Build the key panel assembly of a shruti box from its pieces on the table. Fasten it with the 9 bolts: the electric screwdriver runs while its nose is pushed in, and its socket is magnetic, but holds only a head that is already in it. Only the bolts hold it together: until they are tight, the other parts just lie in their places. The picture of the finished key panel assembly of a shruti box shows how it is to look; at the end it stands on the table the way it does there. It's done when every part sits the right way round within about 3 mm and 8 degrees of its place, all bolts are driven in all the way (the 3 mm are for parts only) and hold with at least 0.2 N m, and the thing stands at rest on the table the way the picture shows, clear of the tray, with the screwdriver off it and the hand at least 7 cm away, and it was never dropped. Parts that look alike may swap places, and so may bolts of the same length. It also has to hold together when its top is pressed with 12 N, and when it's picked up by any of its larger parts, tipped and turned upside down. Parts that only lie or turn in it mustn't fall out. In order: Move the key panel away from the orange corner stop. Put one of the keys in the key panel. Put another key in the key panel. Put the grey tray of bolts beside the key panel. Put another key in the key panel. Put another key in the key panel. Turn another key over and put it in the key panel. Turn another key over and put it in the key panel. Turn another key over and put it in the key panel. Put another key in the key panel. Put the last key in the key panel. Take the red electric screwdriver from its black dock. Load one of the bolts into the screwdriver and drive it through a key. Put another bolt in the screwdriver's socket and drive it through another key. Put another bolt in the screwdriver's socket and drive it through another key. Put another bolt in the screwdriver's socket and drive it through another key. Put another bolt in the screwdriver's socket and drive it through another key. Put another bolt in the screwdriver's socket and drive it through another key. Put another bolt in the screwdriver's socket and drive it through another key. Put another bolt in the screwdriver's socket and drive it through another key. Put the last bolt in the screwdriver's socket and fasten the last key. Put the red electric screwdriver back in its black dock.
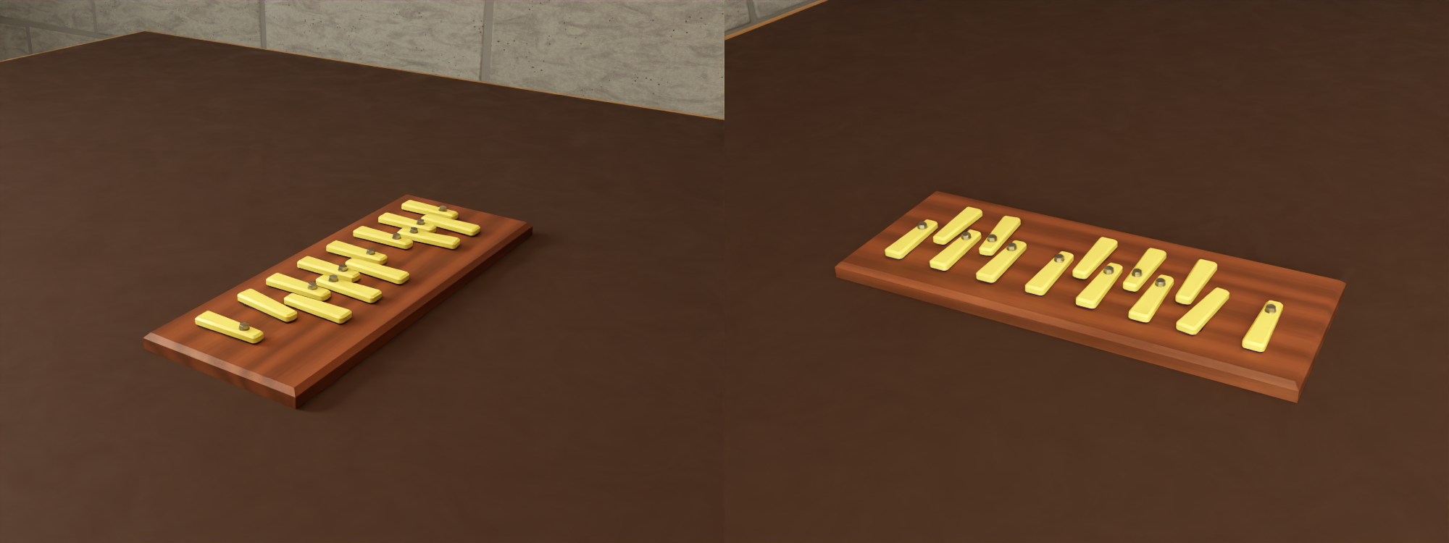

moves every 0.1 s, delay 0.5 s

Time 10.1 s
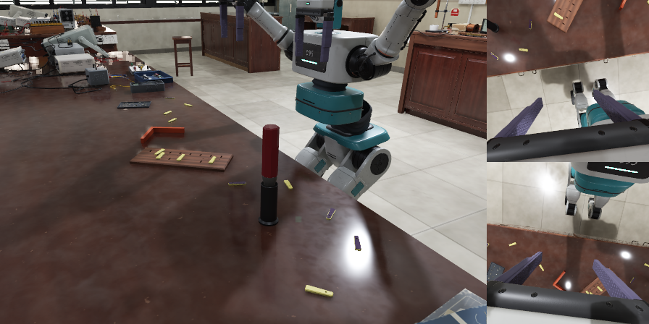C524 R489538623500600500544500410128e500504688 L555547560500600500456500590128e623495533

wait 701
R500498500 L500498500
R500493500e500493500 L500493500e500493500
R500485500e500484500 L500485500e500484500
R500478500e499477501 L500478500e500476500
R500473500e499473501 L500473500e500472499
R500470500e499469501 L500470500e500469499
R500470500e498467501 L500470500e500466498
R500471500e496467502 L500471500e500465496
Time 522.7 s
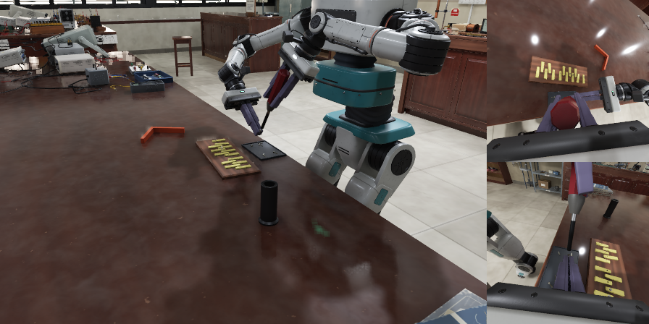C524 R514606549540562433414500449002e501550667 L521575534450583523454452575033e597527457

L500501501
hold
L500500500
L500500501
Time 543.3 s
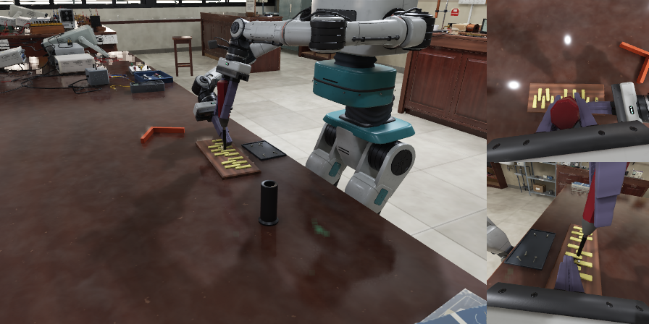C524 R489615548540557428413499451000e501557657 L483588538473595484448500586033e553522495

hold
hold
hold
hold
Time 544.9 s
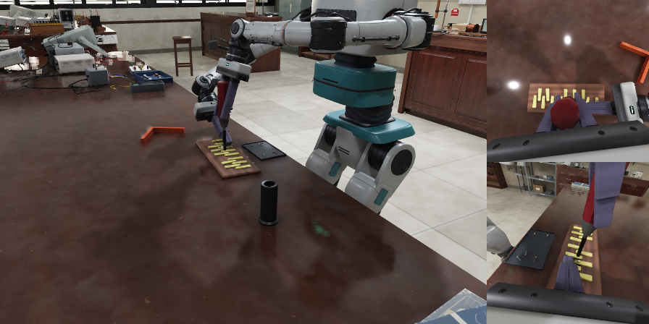C524 R489615548540557428413499451000e501557657 L483589538473595484448500586033e553522495

hold
L499504500
hold
L500504500
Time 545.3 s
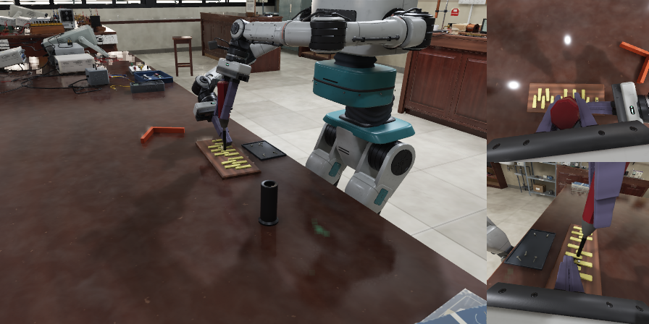C524 R489615548540557428413499451000e501557657 L483589538473595484448500586033e553522495

hold
hold
hold
hold
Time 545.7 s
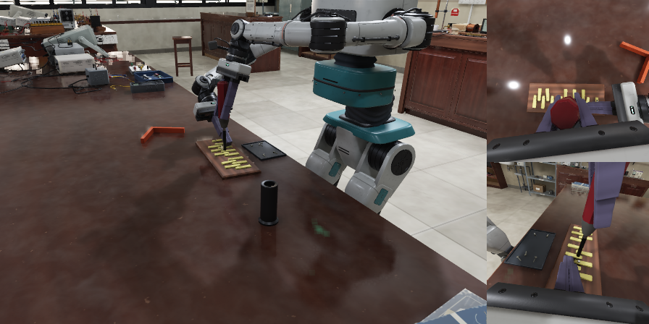C524 R489615548540557428413499451000e501557657 L483589538473595484448500586033e553522495

hold
hold
hold
hold
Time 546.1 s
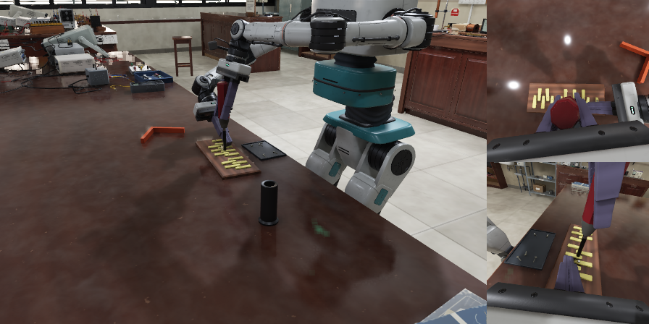C524 R489615548540557428413499451000e501557657 L483589538473595484448500586033e553522495

hold
hold
hold
hold
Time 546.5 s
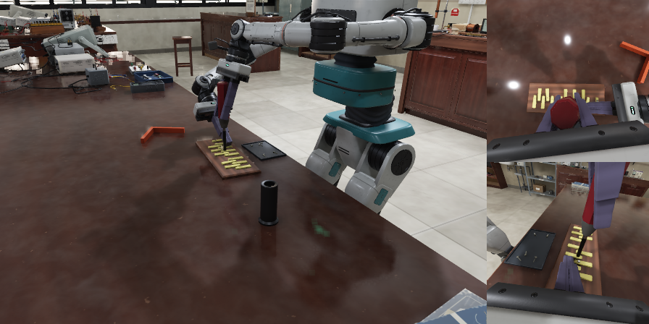C524 R489615548540557428413499451000e501557657 L483589538473595484448500586033e553522495

hold
hold
hold
hold
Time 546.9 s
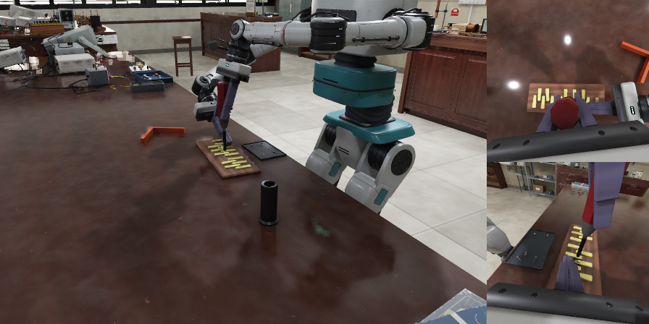C524 R489615548540557428413499451000e501557657 L483589538473595484448500586033e553522495

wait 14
L500500500
L500497500
L500494500
L500489500
L500479499
R500500501 L504474496
R500495502 L513477486503500502500
R500490503502500501500 L522481476506500503500
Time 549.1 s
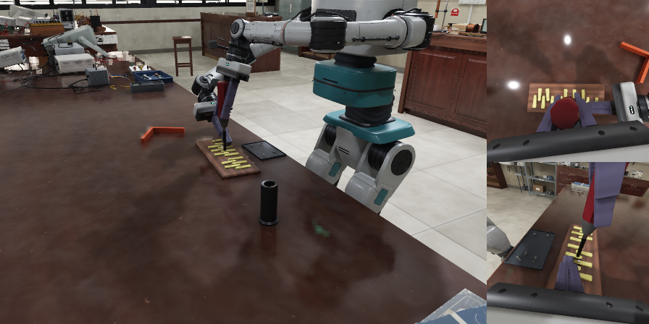C524 R489615548540557428413499451000e501557657 L483589538473595484448500586033e553522495

R501485502507502503500 L528487470507500504500
R504487502512504506507 L529492469507500504500
R507494502519506510500 L530493468507500503500
R511500501525508512508 L530492467507500503500
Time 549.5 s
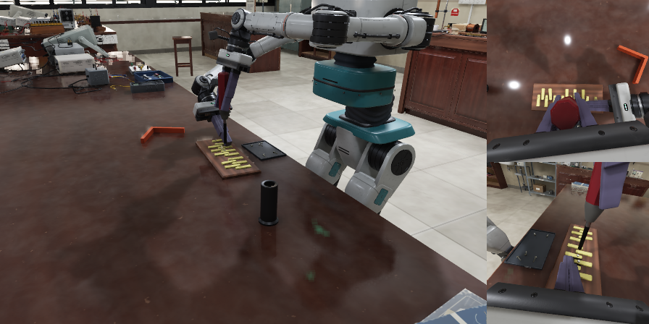C524 R489615548540557429413500451000e501557658 L484581537473595484448499586033e553518494

R512501501528509512500 L530492467507499504500
R512502503529509511503e485467459 L530493468507499504500
R512502506529509510500 L530492469507500504500
R512502507527512508500 L530491468507500504500
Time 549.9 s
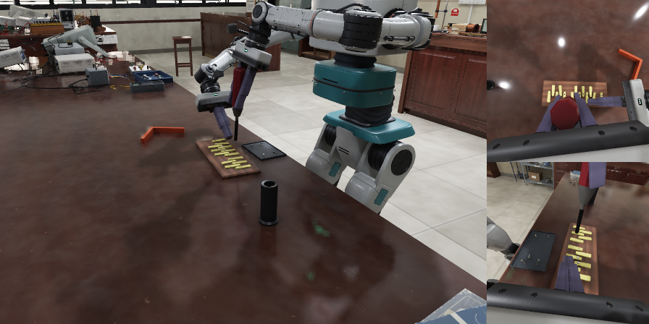C524 R490610550533569436411500455000e499551660 L496576524466594494449487585033e567518475

R510501505518520504500 L529490468507500504500
R508499502509527502500 L528490468507500504500
R508499502504530500500 L528491469507500504500
R509500501502532500500 L529492469506500503500
